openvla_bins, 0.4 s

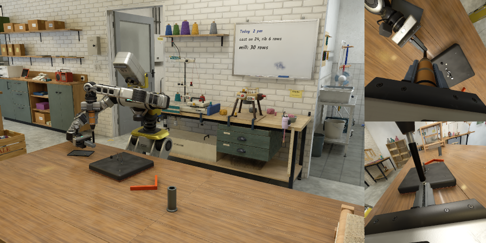R -548 148 1789, 83 27 -49, -54 19 -82, 3. L -539 2 1752, -1 97 24, 100 0 2, 35. Base. Camera 666, 0 -97 -24

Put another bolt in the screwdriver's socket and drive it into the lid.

128 127 128 128 128 128 1 128 134 129 128 128 128 59 128 128 128
